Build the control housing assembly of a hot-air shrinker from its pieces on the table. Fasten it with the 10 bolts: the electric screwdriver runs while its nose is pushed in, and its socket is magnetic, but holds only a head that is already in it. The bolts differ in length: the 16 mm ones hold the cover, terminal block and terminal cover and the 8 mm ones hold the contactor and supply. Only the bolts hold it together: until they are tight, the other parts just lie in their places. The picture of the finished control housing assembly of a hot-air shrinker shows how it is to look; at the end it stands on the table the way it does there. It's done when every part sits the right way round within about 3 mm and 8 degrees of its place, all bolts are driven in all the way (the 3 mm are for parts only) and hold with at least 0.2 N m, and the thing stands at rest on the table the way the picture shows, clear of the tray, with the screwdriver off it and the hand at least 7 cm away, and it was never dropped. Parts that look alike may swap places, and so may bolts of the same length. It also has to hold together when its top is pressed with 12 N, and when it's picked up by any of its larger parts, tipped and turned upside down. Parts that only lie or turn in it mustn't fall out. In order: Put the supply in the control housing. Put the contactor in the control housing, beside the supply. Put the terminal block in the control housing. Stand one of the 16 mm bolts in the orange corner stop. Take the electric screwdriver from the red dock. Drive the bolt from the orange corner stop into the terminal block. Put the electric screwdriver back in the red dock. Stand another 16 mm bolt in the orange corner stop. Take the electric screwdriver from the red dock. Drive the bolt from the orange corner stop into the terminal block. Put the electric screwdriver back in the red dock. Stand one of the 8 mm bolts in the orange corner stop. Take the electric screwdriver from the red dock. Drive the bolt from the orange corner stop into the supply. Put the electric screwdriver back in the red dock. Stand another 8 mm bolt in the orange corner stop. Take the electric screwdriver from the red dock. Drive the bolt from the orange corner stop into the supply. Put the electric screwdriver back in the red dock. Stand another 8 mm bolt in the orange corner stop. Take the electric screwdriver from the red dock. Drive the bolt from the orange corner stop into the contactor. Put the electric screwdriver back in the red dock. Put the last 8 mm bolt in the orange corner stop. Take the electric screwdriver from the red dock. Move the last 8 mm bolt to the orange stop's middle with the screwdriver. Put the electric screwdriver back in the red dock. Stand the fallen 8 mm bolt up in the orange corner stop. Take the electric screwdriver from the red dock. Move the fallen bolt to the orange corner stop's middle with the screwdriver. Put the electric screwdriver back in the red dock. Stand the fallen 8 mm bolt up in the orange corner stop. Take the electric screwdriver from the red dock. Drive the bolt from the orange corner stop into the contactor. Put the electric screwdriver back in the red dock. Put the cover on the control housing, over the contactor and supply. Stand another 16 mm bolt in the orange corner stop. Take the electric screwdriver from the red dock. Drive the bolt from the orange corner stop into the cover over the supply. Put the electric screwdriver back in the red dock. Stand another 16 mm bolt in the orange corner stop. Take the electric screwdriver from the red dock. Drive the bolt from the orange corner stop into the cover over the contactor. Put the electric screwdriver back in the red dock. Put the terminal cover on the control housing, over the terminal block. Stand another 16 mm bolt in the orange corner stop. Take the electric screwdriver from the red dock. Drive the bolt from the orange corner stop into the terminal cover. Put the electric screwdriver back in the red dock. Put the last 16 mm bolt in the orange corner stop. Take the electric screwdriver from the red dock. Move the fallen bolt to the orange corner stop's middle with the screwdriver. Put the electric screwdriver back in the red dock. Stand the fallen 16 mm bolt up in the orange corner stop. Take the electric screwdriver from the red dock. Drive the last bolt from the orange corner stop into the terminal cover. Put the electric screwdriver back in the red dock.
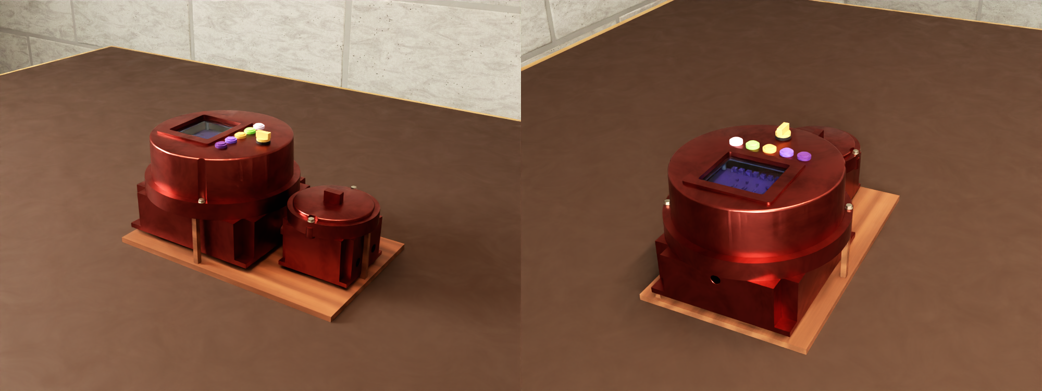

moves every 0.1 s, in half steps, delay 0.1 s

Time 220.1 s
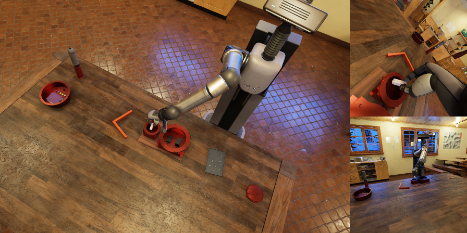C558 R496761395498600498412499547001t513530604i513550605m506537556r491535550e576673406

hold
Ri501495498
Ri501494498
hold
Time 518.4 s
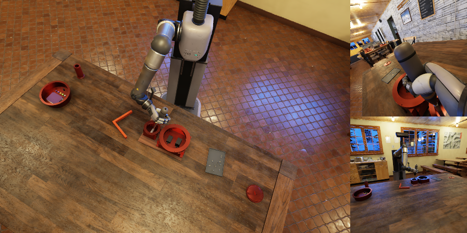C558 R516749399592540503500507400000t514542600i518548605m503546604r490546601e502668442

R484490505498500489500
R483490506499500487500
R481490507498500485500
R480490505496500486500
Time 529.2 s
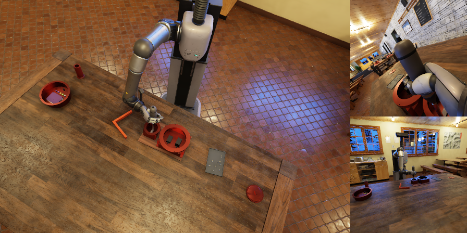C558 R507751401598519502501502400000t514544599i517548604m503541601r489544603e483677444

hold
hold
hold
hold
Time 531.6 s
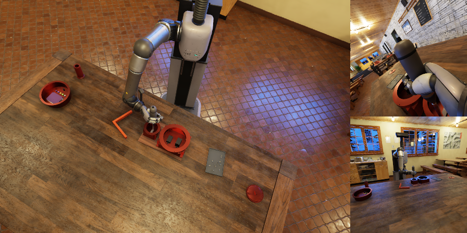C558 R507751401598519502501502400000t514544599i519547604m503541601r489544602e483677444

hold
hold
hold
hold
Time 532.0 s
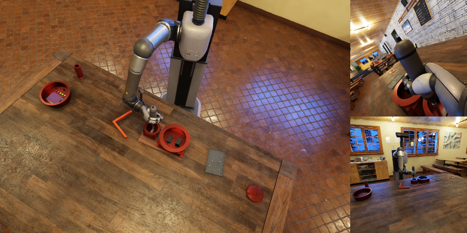C558 R507751401598519502501502400000t514544599i519547604m503541601r489544602e483677444

hold
hold
hold
R501500502
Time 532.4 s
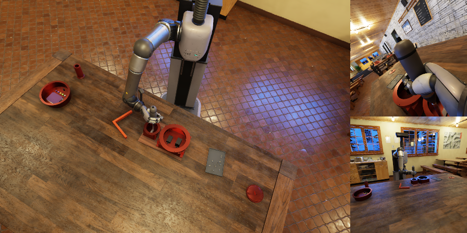C558 R507751401598519502501502400000t514544599i519547604m503541601r489544602e483677444

R501494502
R502490503
R502486503t505516491r501498499
R502478503
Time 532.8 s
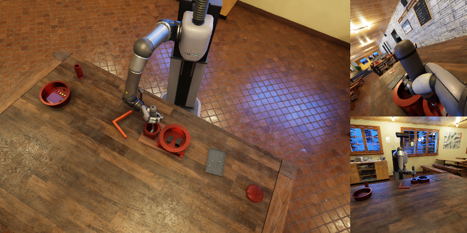C558 R507750401598519502501502400000t514544599i519546604m503541601r489544602e483676445

R503468505
R504458507
R504446502t506516491r500499500
R503442501
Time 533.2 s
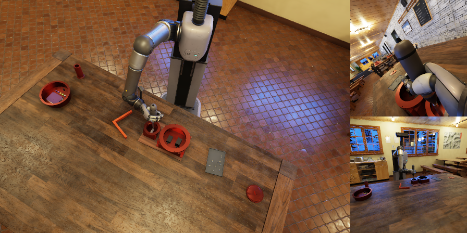C558 R507746401598518502501502400000t514544599i519546604m503541601r490544602e483672446

R503446501
R504460502
Rr500498499
hold
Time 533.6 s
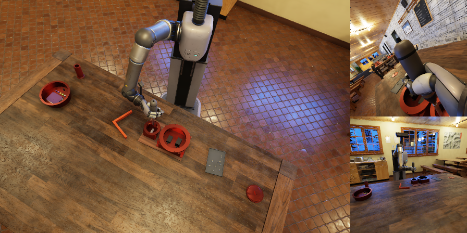C558 R507737401598518502501503400000t514544599i519546604m503541601r490544602e485665449

hold
Ri497479488r500499500
hold
hold
hold
Rt507516491
Rr500498499
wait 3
Rr501499500
hold
hold
Rr500499500
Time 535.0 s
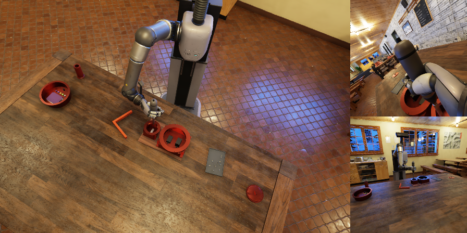C558 R507736401598518502501503400000t514544599i518547604m503541601r490544602e485664449

hold
Ri498479488
Rr500498499
hold
hold
Rr500499500
hold
hold
hold
hold
hold
hold
hold
hold
hold
hold
hold
hold
hold
hold
hold
hold
hold
hold
Rt508517490
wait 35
R500496504t508514492i499480489
R490496511500506500500t508511495i499483491m500502501r500499500
R475494520500512500500t508508497i499485493m500502502
R454494536499520503500t507506498i499487494m500503502r500500501
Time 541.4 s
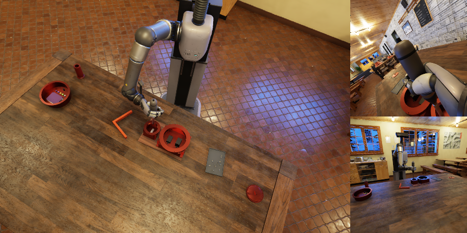C558 R507736402598518501501503400000t514544599i518547604m503541601r489544602e485664449

R436492549499528503500t506506498i499488495r500501500
R422490560499536503500t505505498r500501500
R413488568500540500500t504505498i499489495m500501500
R407488570500542500500i499489496r500499500
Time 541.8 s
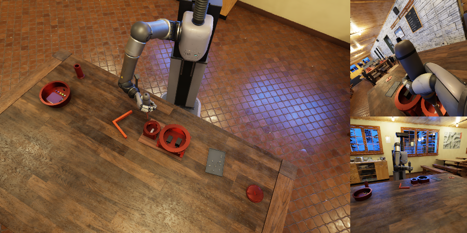C558 R496735409597518485484502401000t516542600i518548604m503544603r489545603e479661454

R402490570500544500500t504504499
R402492570499544503500i499490496
R402492570499544503500t503504499m500501501
R404490569501542502500r500501500
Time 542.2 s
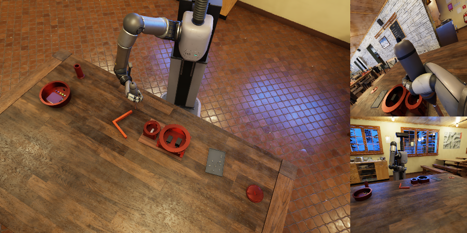C558 R478734421589518459458502409000t516541601i518548605m503544603r489545603e471658462

R406488568501542502500
R406488565501544502500
R406488565501544502500i500491496r501499500e472500531
R406486565501544502500
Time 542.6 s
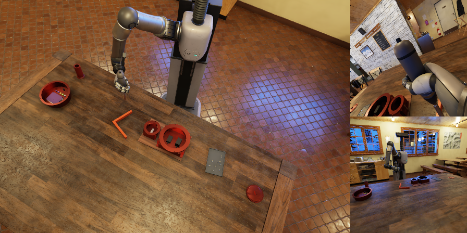C558 R461733433575519437435502424000t515541601i517548605m503545604r489546603e464657470

R407484567501544502500
R407486567498544501500t503505498
R408488569498544501500
R407492567501544502500
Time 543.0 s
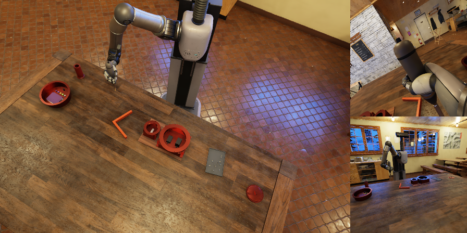C558 R443731444555519419417502444000t515541601i518548604m503545604r490545603e460656476

R407492567501544502500
R408490564501544502500
R408490564501544502500
R409490566501546502500
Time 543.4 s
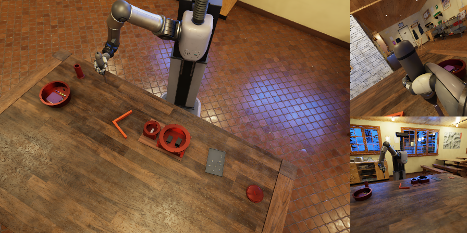C558 R426730456531519407405502469000t515541601i518548604m503545604r490545603e456657482

R408490564501546502500
R409490561501546502500
R409490559501544502500
R408490557500544500500
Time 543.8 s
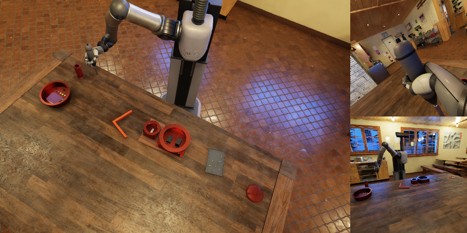C558 R408729468504519402400502496000t515541601i518548604m503545604r490545603e454658486

R408490557500546500500
R408488557501546502500
R409488559501544502500
R414488555503542501500
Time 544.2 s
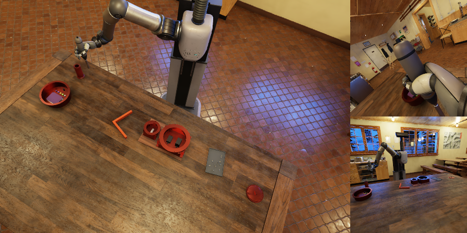C558 R391728479478518404403502523000t515541601i518548604m503545604r490545603e452659489

R425490549503536501500
R443492538501528502500
R459492525500520500500
R480492513500512500500
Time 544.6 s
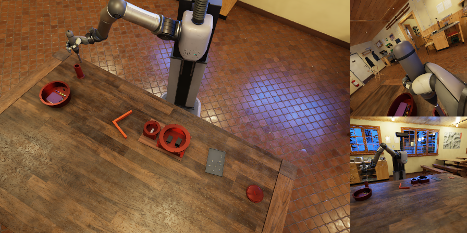C558 R376727489457519412410501544000t515541601i518548604m503545604r490545603e451661491

hold
hold
Rt502505499
R502496499502500499500i499491497
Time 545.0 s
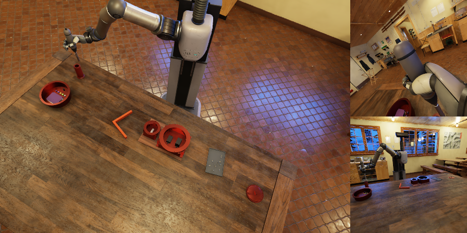C558 R373726491453518414413501548000t515541601i518548604m503545604r490545603e450661491

Rt502505498
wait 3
R502496499502500499500
hold
hold
R504496500
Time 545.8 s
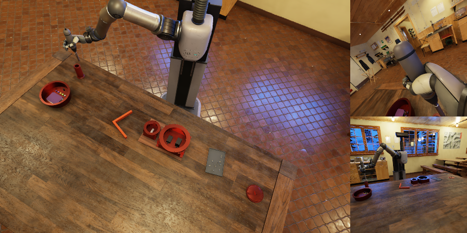C558 R373726491453519414413502548000t514541600i517548605m503545604r490545603e451661491

hold
hold
hold
hold
Rr499500500
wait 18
Rt502505499
hold
Rt502506498
hold
hold
hold
hold
hold
hold
hold
hold
Rt502506498
hold
hold
hold
Rr501500500
hold
hold
R502498499
R496504490501500502500
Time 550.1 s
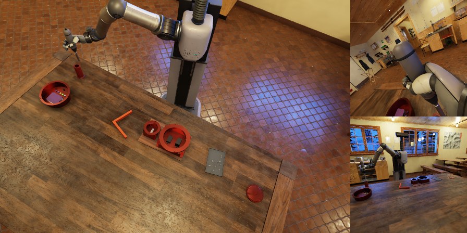C558 R373726491453519414413502548000t514541601i517548605m503545604r490546603e451661491

R492512479499500503500
R489520474498500504500
R490526476498500504500i500492497
R493532485
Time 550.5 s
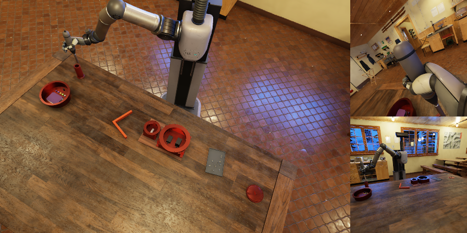C558 R371728488453518414412501548000t514541601i517548605m503545604r490546603e449663492

R499540494
R502546499
R503552501
R503556501
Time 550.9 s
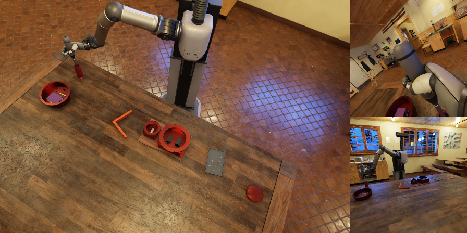C558 R370736486452516414412500548000t514541601i517548605m503545604r490546603e446668494

R504558502
R504552502
R503544501
R504526500t503507497
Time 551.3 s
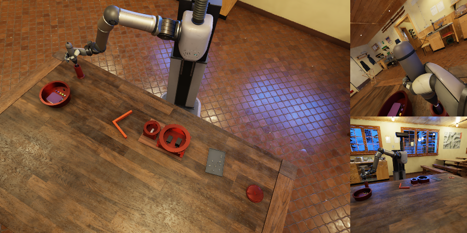C558 R370746486452516414413500548000t514541601i517548605m503545604r490546603e443676498

R504510500
hold
hold
hold
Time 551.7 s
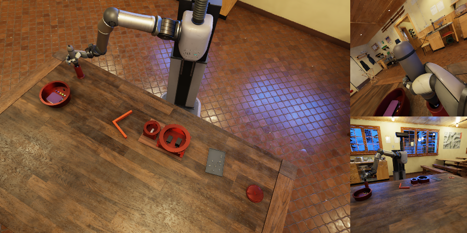C558 R370750486452516414412500548000t514542600i517548605m503545604r490546603e442679500

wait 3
R502498499
R501500497
R502504496
R502506496
R502508496
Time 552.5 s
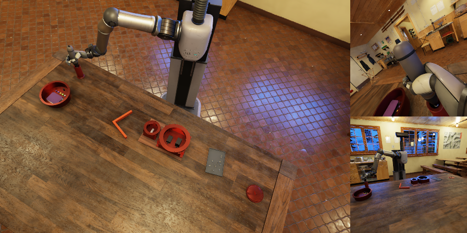C558 R370751486452516414412500548000t514542600i517548605m503545604r490546603e441680500

R502510499
R502510499
R503510501
R503510501
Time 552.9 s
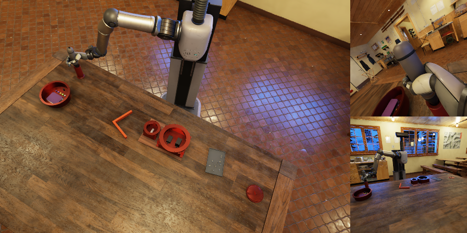C558 R370753486452516414413500548000t514542600i517548605m503545604r490546603e441682501

R502510499
R502510499
R503496501
hold
